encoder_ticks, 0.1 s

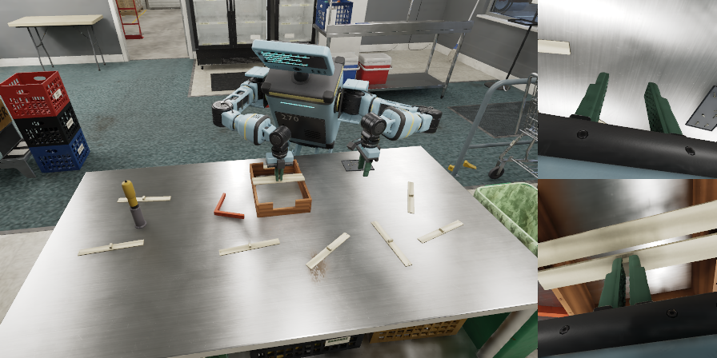R joints 120 9 -93 91 -90 87 52, 478 25 857, 0 -1 -100, -50 86 0, 7. L joints 125 77 -83 123 -83 99 -13, 408 368 942, 0 0 -100, -86 -50 0, 44. Torso joints 356. Base. Camera 1532 400 1681, -74 -30 -60, -37 93 0
3413,2150,993,3081,1022,3043,2637,7,3470,2920,1107,3444,1104,3174,1899,44,356,0,0,2048

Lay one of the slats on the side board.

3410,2150,991,3081,1018,3040,2638,0,3470,2919,1107,3444,1103,3175,1900,44,356,0,0,2048
